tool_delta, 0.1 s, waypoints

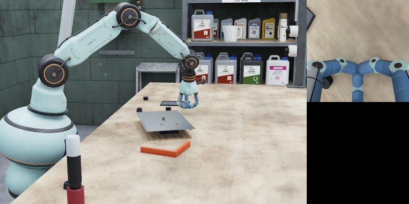R 155 461 1999, -2 95 32, 6 32 -95, 0, tips 0 -8 132, 7 4 132, -7 4 132. Base. Camera 1244, 0 21 98, 100 1 0

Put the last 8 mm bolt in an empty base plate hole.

R500499498500500500499t500502499i497498498m502499498 B500500500
